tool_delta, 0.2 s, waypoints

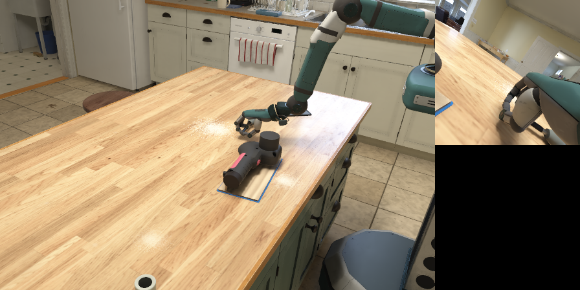R 116 636 1271, -44 90 -5, -85 -40 33, 0, tips 18 39 107, 19 51 107, 7 45 63. Base. Camera 653, 2 47 88, 100 -4 0

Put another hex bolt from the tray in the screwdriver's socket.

R491504508499500501500t501505498i501496497m500500500 B500500500
